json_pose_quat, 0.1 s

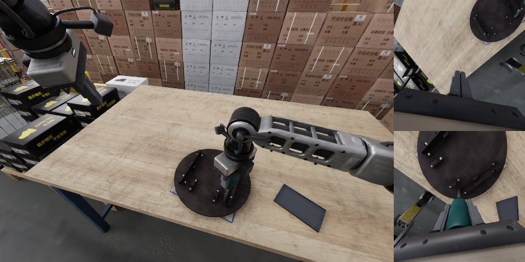R 399 -32 162, 0 0 -100, 75 -66 0, 36. L 385 297 408, 37 8 -93, -83 -42 -37, 0. Base. Head 11 40. Camera 123 16 572, 75 15 -64, 19 -98 0
{"right": {"position": [0.399, -0.032, 0.162], "rotation": [0.001, 0.911, 0.412, 0.002], "gripper": 0.036}, "left": {"position": [0.385, 0.297, 0.408], "rotation": [0.135, -0.833, 0.519, -0.136], "gripper": 0.000}, "base": [0.000, 0.000, 0.000], "head": [0.191, 0.698]}

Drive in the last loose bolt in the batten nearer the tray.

{"right": {"position": [0.398, -0.032, 0.174], "rotation": [-0.001, 0.911, 0.412, 0.004], "gripper": 0.026}, "left": {"gripper": 0.005}}
